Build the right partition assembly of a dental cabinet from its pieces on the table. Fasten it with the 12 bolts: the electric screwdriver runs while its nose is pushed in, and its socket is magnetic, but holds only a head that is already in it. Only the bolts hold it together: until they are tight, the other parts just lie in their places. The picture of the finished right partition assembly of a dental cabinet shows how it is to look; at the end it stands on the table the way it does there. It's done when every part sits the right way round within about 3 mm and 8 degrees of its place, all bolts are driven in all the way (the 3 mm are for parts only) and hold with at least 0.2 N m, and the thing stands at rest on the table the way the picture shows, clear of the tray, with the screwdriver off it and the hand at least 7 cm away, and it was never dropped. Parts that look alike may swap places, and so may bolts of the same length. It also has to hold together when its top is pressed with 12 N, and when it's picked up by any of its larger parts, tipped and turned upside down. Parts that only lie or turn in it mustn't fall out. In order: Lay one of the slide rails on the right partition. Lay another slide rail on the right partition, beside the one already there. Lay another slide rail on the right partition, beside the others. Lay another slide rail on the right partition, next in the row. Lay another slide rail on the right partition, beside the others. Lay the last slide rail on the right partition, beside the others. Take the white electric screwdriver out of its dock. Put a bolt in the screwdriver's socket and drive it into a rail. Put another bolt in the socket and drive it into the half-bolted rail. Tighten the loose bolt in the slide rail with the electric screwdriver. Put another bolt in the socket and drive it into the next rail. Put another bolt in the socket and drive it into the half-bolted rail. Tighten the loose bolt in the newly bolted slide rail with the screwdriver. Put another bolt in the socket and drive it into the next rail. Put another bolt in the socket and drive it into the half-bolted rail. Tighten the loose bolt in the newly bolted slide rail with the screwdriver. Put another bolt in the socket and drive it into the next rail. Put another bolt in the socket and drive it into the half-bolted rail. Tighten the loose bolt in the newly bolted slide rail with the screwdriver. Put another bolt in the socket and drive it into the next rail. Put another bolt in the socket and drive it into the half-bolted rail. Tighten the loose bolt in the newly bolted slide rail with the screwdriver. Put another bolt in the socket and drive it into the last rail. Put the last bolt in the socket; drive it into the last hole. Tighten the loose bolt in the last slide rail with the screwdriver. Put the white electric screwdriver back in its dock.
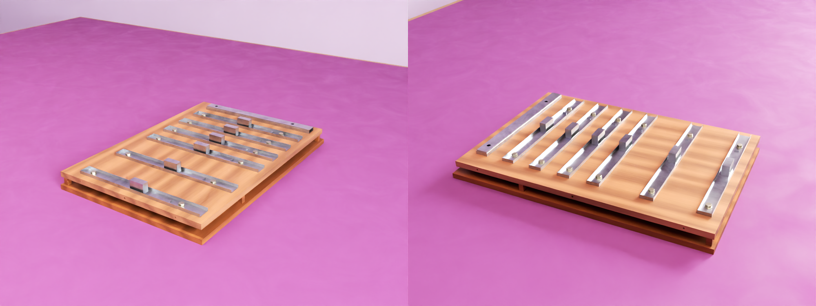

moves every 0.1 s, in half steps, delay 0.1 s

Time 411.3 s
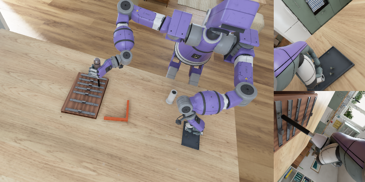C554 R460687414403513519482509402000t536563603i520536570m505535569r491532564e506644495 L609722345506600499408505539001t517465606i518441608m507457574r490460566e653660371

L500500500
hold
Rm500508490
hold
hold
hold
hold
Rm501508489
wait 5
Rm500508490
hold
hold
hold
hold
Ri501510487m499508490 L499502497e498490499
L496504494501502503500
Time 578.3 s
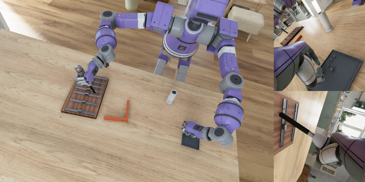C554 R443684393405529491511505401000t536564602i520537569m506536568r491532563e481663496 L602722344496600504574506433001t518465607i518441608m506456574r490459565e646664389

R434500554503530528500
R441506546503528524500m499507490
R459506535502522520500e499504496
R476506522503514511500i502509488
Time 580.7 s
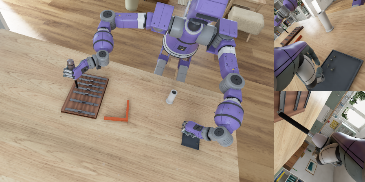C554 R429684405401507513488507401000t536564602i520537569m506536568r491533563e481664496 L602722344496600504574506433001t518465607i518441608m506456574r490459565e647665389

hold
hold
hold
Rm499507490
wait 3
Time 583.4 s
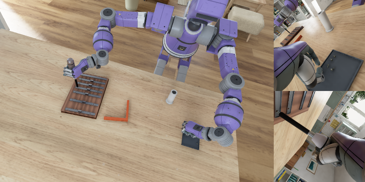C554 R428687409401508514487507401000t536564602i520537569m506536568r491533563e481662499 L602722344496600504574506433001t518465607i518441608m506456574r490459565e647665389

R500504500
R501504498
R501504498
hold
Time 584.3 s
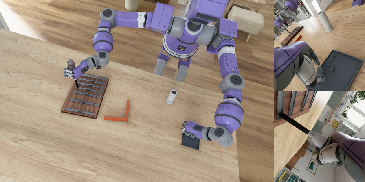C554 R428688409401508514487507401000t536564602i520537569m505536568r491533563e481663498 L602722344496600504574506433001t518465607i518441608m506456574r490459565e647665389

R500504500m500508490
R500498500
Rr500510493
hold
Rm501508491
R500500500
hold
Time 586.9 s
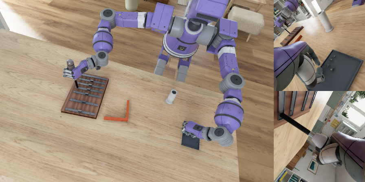C554 R428689409401509514487506401000t535564602i520537569m505536568r491533563e481663498 L602722344496600504574506433001t518465607i518441608m506456574r490459565e647665389

Rm501507490r499510493
R500508500
hold
R502508501
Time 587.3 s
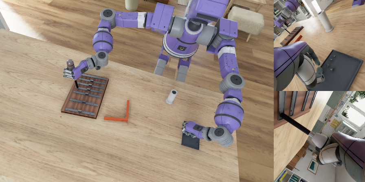C554 R428690409401509514487506401000t535564602i520537569m506536568r491533563e481663498 L602722344496600504574506433001t518465607i518441608m506456574r490459565e647665389

hold
hold
R500508500
hold
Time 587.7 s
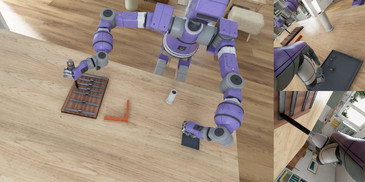C554 R428690409401509514487506401000t535564602i520537569m506536568r491533563e481663498 L602722344496600504574506433001t518465607i518441608m506456574r490459565e647665389

hold
Ri502509487m500507490r499509492
hold
hold
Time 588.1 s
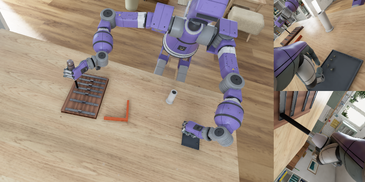C554 R428690409401509514487506401000t535564602i520537569m506536568r491533563e481663498 L602722344496600504574506433001t518465607i518441608m506456574r490459565e647665389

hold
hold
hold
hold
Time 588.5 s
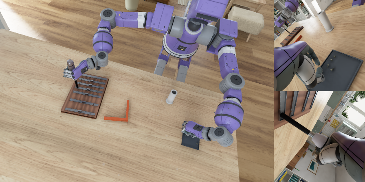C554 R428690409401509514487506401000t536564602i520537569m506536568r491533563e481663498 L602722344496600504574506433001t518465607i518441608m506456574r490459565e647665389

hold
hold
hold
hold
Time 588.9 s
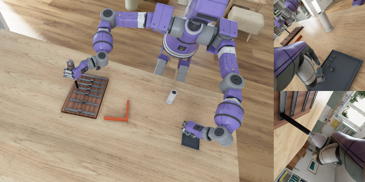C554 R428690409401509514487506401000t536564602i520537569m506536569r491533563e481663498 L602722344496600504574506433001t518465607i518441608m506456574r490459565e647665389

R501506503501500503500
Ri501508487
Rm499507490
hold
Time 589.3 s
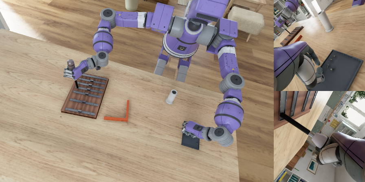C554 R428690409401509514487505401000t536564602i520537569m505536568r491533563e481663499 L602722344496600504574506433001t518465607i518441608m506456574r490459565e647665389

R499504497504498501500
R499504496504494501500
R503502497501492503500
R503500497501492503500m500507490
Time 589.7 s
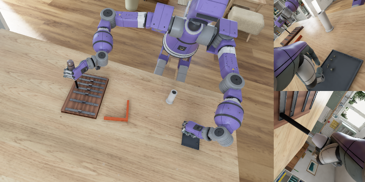C554 R428690409401509511490506401000t536564602i520537569m505536568r491533563e481663499 L602722344496600504574506433001t518465607i518441608m506456574r490459565e647665389

hold
hold
R501502498502498501500
R501496498m501507490
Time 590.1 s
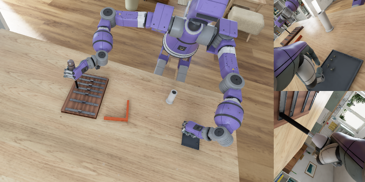C554 R428689408401508509492506401000t536564602i520537569m505536568r491533563e481662500 L602722344496600504574506433001t518465607i518441608m506456574r490459565e647665389

R503492499
R503484499
R500480500
hold
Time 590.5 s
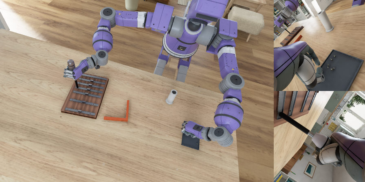C554 R428687408401507508492507401000t536564602i520537569m506536568r491533563e481661500 L602722344496600504574506433001t518465607i518441608m506456574r490459565e647665389

R500494500
hold
hold
Rr499510493
hold
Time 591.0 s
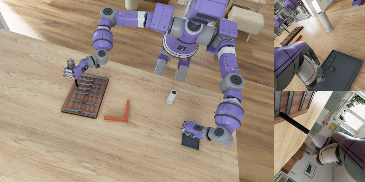C554 R428687408401507508492507401000t536564602i520537569m505536568r491533563e481661500 L602722344496600504574506433001t518465607i518441608m506456574r490459565e647665389

Rm500507490
hold
hold
hold
Rm499507490
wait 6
Rm500507490r500509492
hold
hold
hold
hold
Rm501508490r499509492
hold
hold
R504496499
R507490498
R519482494499498497500
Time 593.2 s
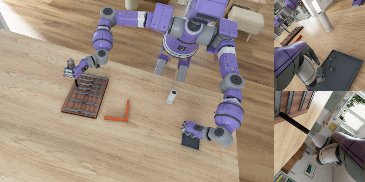C554 R429686408401507508492507401000t536564602i520537569m506536568r491533563e481661500 L602722344496600504574506433001t518465607i518441608m506456574r490459565e647665389

R533472488499496497500
R557470481500494500500m500507490
R573478478500492500500
R585490473500490500500
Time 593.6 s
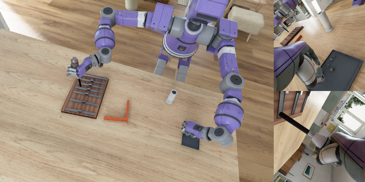C554 R438681404400507505496507400000t536564602i520537569m506536568r491533563e481661499 L602722344496600504574506433001t518465607i518441608m506456574r490459565e647665389

R591502473500490500500m499508490
R579514478499492497500
R561522482499494497500
R542522487500496500500
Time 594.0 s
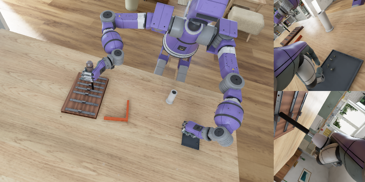C554 R457683399400507497503506400000t536564602i520537569m505536568r491533563e482667494 L602722344496600504574506433001t518465607i518441608m506456574r490459565e647665389

R526516492
R512506496r498509493
R504502499
hold
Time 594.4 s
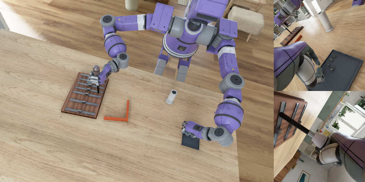C554 R460685397400506496504506400000t536564602i520537569m505536568r490533563e482670492 L602722344496600504574506433001t518465607i518441608m506456574r490459565e647665389

R500498500501498498500
R501498498
Rm500508490r500509492
hold
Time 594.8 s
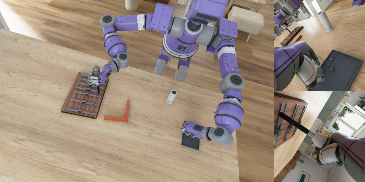C554 R460685397400507495505507400000t536564602i520537569m505536568r491533563e482669493 L602722344496600504574506433001t518465607i518441608m506456574r490459565e647665389

hold
Rm501508491
hold
hold
hold
Rm500507490
hold
hold
hold
hold
hold
hold
Rm499507490
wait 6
Rr499509493
hold
Rm500507490
hold
hold
hold
hold
hold
Rm501507490r499509492
hold
R498500506
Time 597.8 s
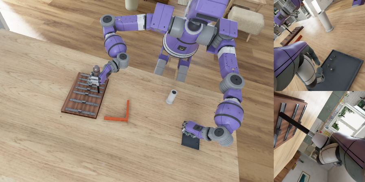C554 R460685397400507495505507400000t536564602i520537569m506536568r491533563e482669493 L602722344496600504574506433001t518465607i518441608m506456574r490459565e647665389

R495504515
R491506520
R492508518
R494506513
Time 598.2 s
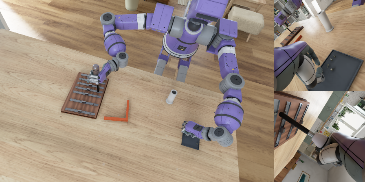C554 R459687400400507495505506400000t536564602i520537569m506536568r491533563e482667496 L602722344496600504574506433001t518465607i518441608m506456574r490459565e647665389

Rm500507490
hold
hold
hold
Rm499507490
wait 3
R500500500i501509487
R500502500
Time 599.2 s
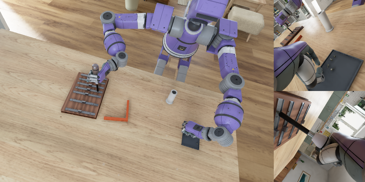C554 R458687401400507495505506400000t536564602i520537569m505536568r491533563e482666497 L602722344496600504574506433001t518465607i518441608m506456574r490459565e647665389

R500504500
hold
R500502500
R500502500m500508490
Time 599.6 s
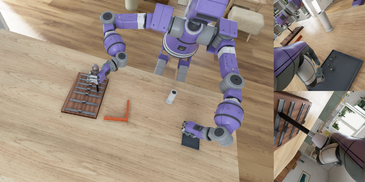C554 R458688401400507495505506400000t535564602i520537569m505536568r491533563e482667497 L602722344496600504574506433001t518465607i518441608m506456574r490459565e647665389

R500502500
R500502500
R500498500
Rm501507490
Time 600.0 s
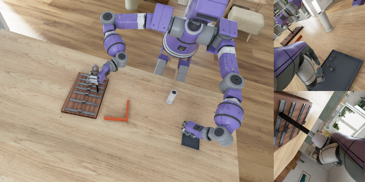C554 R458689401400507495505507400000t535564602i520537569m505536568r491533563e482667496 L602722344496600504574506433001t518465607i518441608m506456574r490459565e647665389

hold
hold
hold
hold
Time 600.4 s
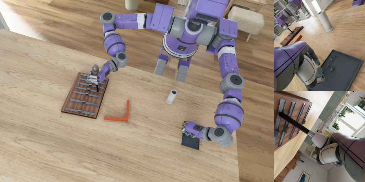C554 R458688401400506495505507400000t535564602i520537569m506536568r491533563e482667496 L602722344496600504574506433001t518465607i518441608m506456574r490459565e647665389

hold
hold
R500502500m500508490
hold
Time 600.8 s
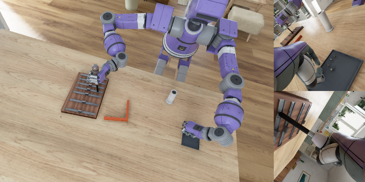C554 R458688401400507495505506400000t535564602i520537569m506536568r491533563e482667496 L602722344496600504574506433001t518465607i518441608m506456574r490459565e647665389

R498504499
R497504501
R497506501
R497508501m499508490
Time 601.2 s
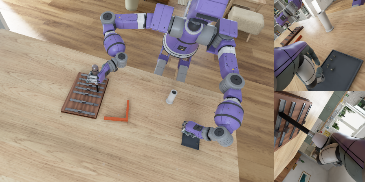C554 R458689401400507495505506400000t535564602i520537569m506536568r491533563e482667497 L602722344496600504574506433001t518465607i518441608m506456574r490459565e647665389

R498508499
hold
hold
R499508502
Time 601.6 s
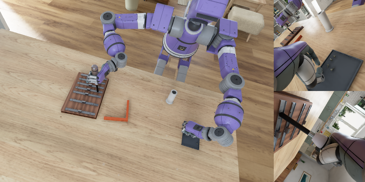C554 R458689401400508495505506400000t535564602i520537569m505536568r491533563e482667497 L602722344496600504574506433001t518465607i518441608m506456574r490459565e647665389

hold
hold
Rm500508490
R500508500
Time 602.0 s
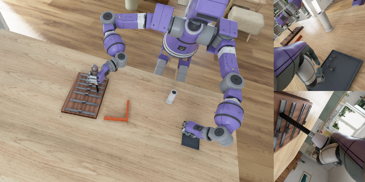C554 R458689401400508495505506400000t535564602i520537569m505536568r491533563e482667497 L602722344496600504574506433001t518465607i518441608m506456574r490459565e647665389

hold
Rm501508490
R500508500
hold
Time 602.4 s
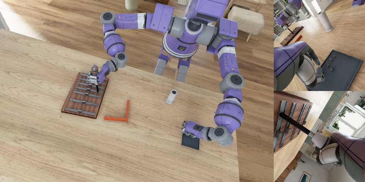C554 R458690401400508495505506400000t535564602i520537569m506536568r491533563e482667497 L602722344496600504574506433001t518465607i518441608m506456574r490459565e647665389

hold
hold
hold
Rr500510493
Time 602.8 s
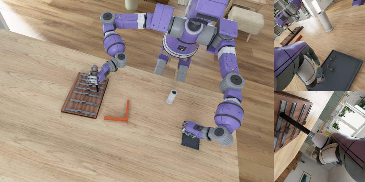C554 R458690401400508495505506400000t535564602i520537569m506536568r491533563e482667497 L602722344496600504574506433001t518465607i518441608m506456574r490459565e647665389

hold
hold
Ri502509487
hold
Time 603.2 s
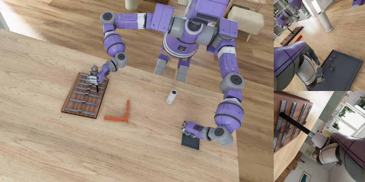C554 R458690401400508495505506400000t536564602i520537569m506536568r491533563e482667497 L602722344496600504574506433001t518465607i518441608m506456574r490459565e647665389

Rr499509492
Rm500507490
hold
hold
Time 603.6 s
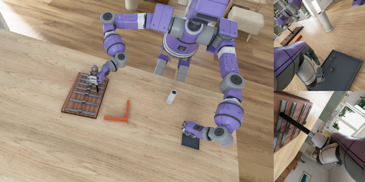C554 R458690401400508495505506400000t536564602i520537569m506536568r491533563e482667497 L602722344496600504574506433001t518465607i518441608m506456574r490459565e647665389

hold
R501508503
Rm499508491
R500508500
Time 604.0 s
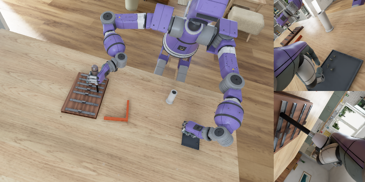C554 R458690401400508495505506400000t536564602i520537569m506536568r491533563e482667497 L602722344496600504574506433001t518465607i518441608m506456574r490459565e647665389

hold
Rr499509492
Rm500507490
Ri501509487m500507490
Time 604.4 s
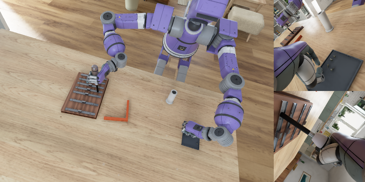C554 R458690401400508495505506400000t536564602i520537569m505536569r491533563e482667497 L602722344496600504574506433001t518465607i518441608m506456574r490459565e647665389

hold
R499508502
hold
R500508500
Rm501507490
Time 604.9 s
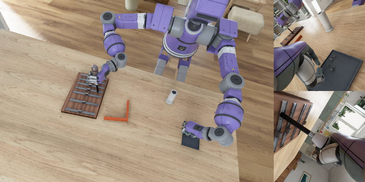C554 R458690401400508495505506400000t536564602i520537569m505536569r491533563e482667497 L602722344496600504574506433001t518465607i518441608m506456574r490459565e647665389

hold
R500506500501498503500
R501504498501494503500
R501504496502494501500
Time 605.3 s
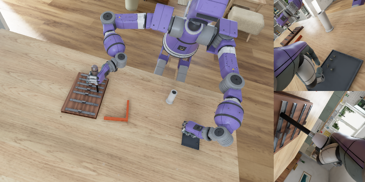C554 R458690401400508494506506400000t536564602i520537569m506536568r491533563e482666497 L602722344496600504574506433001t518465607i518441608m506456574r490459565e647665389

R501504496502494501500m500507489
hold
R502504501499498502500
R504502501
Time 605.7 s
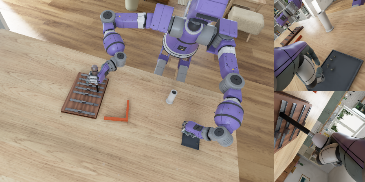C554 R458689400401508491509506401000t536564602i520537569m506536568r491533563e482665498 L602722344496600504574506433001t518465607i518441608m506456574r490459565e647665389

R504498499m500507490
R503492499
R501484498
hold
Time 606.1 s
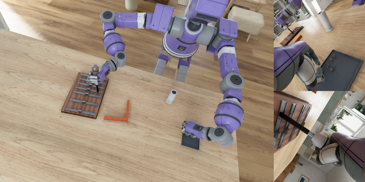C554 R458689400401507491510506401000t536564602i520537569m506536568r491533563e482665498 L602722344496600504574506433001t518465607i518441608m506456574r490459565e647665389

R502492501
hold
hold
hold
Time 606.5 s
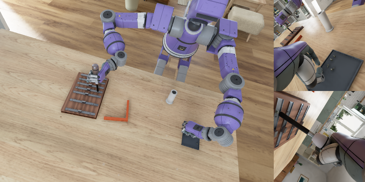C554 R458687400401507491510506401000t536564602i520537569m505536568r491533563e481665498 L602722344496600504574506433001t518465607i518441608m506456574r490459565e647665389

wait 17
Rm499508491
hold
hold
hold
hold
Rm500507490
hold
hold
hold
hold
hold
hold
Rm501507490
hold
hold
hold
hold
hold
Rm500507490
hold
hold
hold
hold
hold
hold
Rm499507490
hold
L502502501
L505504504501500503500
L509506505
Rm500507490 L511504506503500503500
